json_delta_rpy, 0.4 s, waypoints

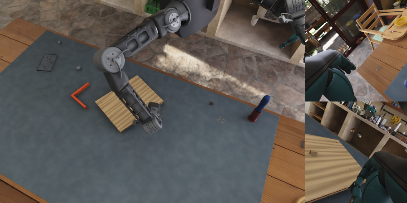R 142 -452 58, -24 14 -96, -55 79 25, 0, tips 18 38 106, 19 55 107, 6 45 64, -10 43 57. L 517 73 416, 0 0 -100, -100 0 0, 96, tips 15 12 123, 21 -106 124, 4 -106 125, -13 -107 122. Base. Camera 613 -894 1172, -39 38 -84, 70 72 0

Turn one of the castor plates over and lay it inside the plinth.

{"right": {"position": {"x": -24.7, "y": -98.1, "z": -0.4}, "rotation": {"roll": -2.2, "pitch": -6.1, "yaw": -13.3}, "thumb": {"thumb_x": 0.8, "thumb_y": 3.0, "thumb_z": -1.4}, "index": {"index_x": 0.8, "index_y": -3.6, "index_z": -1.9}, "middle": {"middle_x": 0.0, "middle_y": 0.1, "middle_z": 0.0}, "ring": {"ring_x": 0.0, "ring_y": 0.0, "ring_z": -0.1}}, "base": {"forward": -0.1, "left": 0.1, "turn_left": 0.0}}
